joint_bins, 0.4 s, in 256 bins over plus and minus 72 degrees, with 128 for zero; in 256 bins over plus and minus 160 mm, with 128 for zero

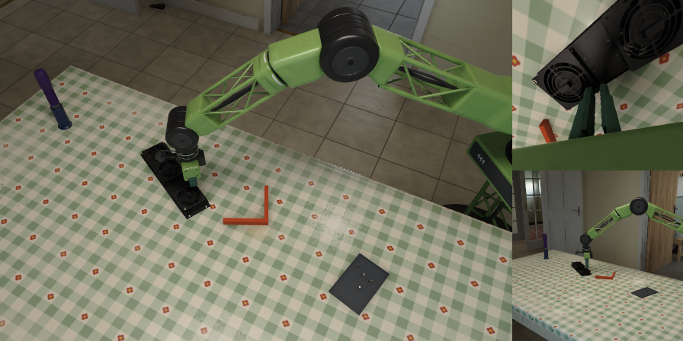R joints 13 61 67 0 51 167, 1050 -234 27, 0 0 -100, -1 -100 0, 11. Torso joints 605. Base. Camera 1068 584 1084, -16 -60 -78, -97 25 0

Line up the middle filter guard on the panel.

132 127 123 136 126 107 27 128 128 128 128
